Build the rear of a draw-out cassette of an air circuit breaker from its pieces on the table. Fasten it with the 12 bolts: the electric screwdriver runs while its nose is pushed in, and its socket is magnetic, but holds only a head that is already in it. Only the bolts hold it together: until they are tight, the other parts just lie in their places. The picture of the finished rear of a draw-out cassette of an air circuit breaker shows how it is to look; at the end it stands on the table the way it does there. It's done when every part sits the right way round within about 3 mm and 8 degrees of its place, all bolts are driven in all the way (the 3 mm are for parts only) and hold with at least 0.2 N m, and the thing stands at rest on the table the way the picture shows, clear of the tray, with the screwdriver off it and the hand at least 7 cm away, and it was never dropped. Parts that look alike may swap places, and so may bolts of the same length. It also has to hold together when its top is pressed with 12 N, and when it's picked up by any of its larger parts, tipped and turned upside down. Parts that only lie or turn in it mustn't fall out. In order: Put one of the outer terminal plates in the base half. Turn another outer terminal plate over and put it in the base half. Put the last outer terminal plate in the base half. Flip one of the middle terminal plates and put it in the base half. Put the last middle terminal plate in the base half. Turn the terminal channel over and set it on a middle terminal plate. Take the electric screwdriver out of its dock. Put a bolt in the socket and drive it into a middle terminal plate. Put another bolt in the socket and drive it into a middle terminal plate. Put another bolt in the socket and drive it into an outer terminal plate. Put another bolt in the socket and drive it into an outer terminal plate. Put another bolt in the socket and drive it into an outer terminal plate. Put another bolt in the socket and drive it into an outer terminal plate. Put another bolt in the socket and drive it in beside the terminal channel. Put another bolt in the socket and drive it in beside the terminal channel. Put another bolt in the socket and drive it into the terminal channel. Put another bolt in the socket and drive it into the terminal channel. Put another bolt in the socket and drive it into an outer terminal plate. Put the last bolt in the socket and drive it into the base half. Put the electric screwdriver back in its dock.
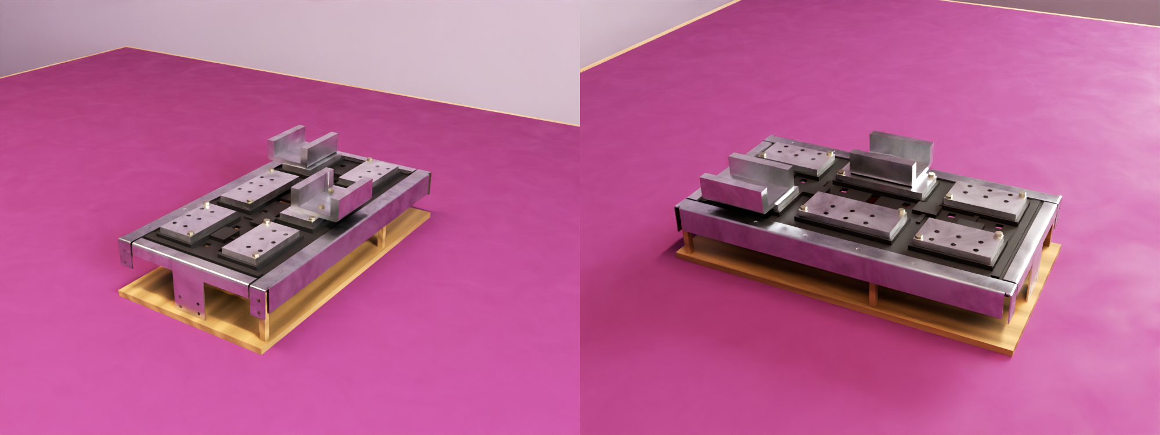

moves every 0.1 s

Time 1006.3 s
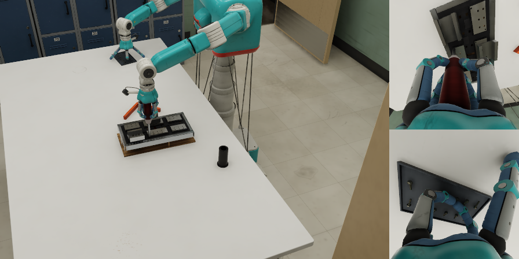C538 R403807819500600499514499401000t500494610i594500610m500505611r406500610e449743874 L453763619498600500427498569026t500521622i520500622m500481622r481500622e517688646

Ri497500503m500493496 Lt502470479i460508466m511529481r528511482
R501499500i498500501r502500502 Lt502470479i460508466m511529481r528511482
R501497500i499500501 Lt502470480i460508467m511529481r528511483
R500495500t500505497m500493495 Lt502470480i460508467m511529481r528511483
R500492499t500505496i498500502m500492494 Lt502470480i460508467m511529481r528511483
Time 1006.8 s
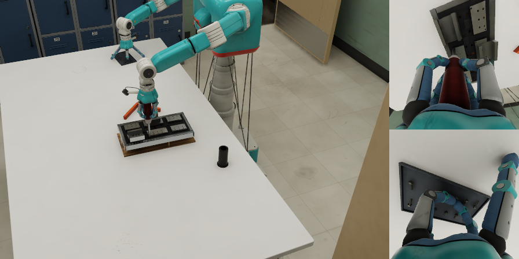C538 R403806819500600500514500401000t500495611i593500611m500505611r409500613e449743874 L453763619498600500427498569026t500521622i520500622m500481622r481500622e517688646

R500492499t500506496i499500501m500491493 Lt502470480i460508467m511529481r528511483
R499493499t500506495m500490492 Lt502470480i460508467m511529481r528511483
Rm500489492 Lt502470480i460508467m511529481r528511483
Rt500507495m500488491 Lt502470480i460508467m511529481r528511483
Rt500508494i499500500m500488490 Lt502470480i460508467m511529481r528511483
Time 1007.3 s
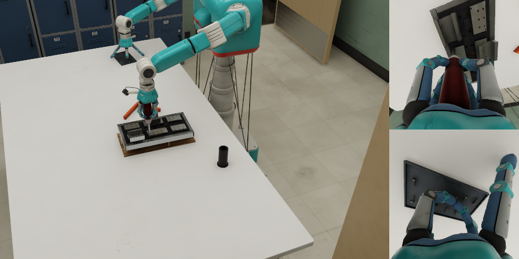C538 R403804819500600500514500401000t500495611i592500613m500505611r410500614e448742875 L453763619498600500427498569026t500521622i520500622m500481622r481500622e517688646

Rt500508493m500487489r501500500 Lt502470480i460508467m511529481r528511483
Rt500509493i499500501m500486488r501500501 Lt502470480i460508467m511529481r528511483
Rt500509492i496500503r502500501 Lt502470480i460508467m511529481r528511483
Ri495500504m500485487r503500502 Lt502470480i460508467m511529481r528511483
Rt500510492i498500502m500484486r502500501 Lt502470480i460508467m511529481r528511483
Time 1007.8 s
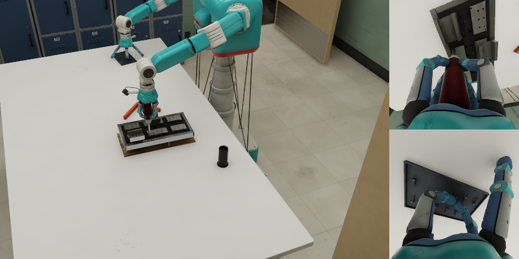C538 R403804819500600500514500401000t500495611i587500616m500505611r413500615e448742875 L453763619498600500427498569026t500521622i520500622m500481622r481500622e517688646

Rt500511491i499500501m500483485r503500502 Lt502470480i460508467m511529481r528511483
Rt500511490i501500499m500483484r503500502 Lt502470480i460508467m511529481r528511483
Ri501500499m500482483r504500502 Lt502470480i460508467m511529481r528511483
Rt500512489m500481482 Lt502470480i460508467m511529481r528511483
Rr502500501 Lt502470480i460508467m511529481r528511483
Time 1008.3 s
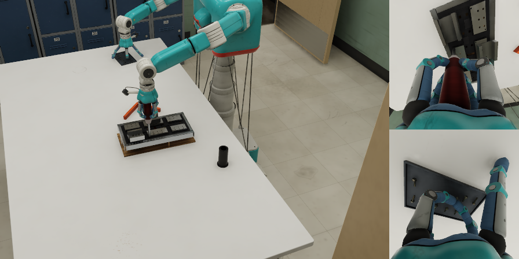C538 R403804819500600500514500401000t500495611i586500617m500505611r417500618e448742875 L453763619498600500427498569026t500521622i520500622m500481622r481500622e517688646

Ri502500498r501500501 Lt502470480i460508467m511529481r528511483
Rt500510492m500484486 Lt502470480i460508467m511529481r528511483
Rt500508494i503500497m500487490r499500500 Lt502470480i460508467m511529481r528511483
Rt500505496i505500496m500491493r497500498 Lt502470480i460508467m511529481r528511483
Rt500504497i507500495m500493495r496500497 Lt502470480i460508467m511529481r528511483
Rr495500497 Lt502470480i460508467m511529481r528511483
Ri506500495m500492494r496500497 Lt502470480i460508467m511529481r528511483
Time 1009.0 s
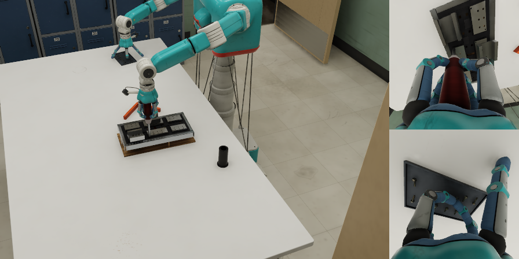C538 R403804819500600500514500401000t500495612i589500615m500505612r413500616e448742874 L453763619498600500427498569026t500521622i520500622m500481622r481500622e517688646

Rt500505496m500491493 Lt502470480i460508467m511529481r528511483
Rt500506495m500490492 Lt502470480i460508467m511529481r528511483
Lt502470480i460508467m511529481r528511483
Rt500507495i503500498m500489491 Lt502470480i460508467m511529481r528511483
Rt500507494m500488490r501500501 Lt502470480i460508467m511529481r528511483
Rt500508493m500487489 Lt502470480i460508467m511529481r528511483
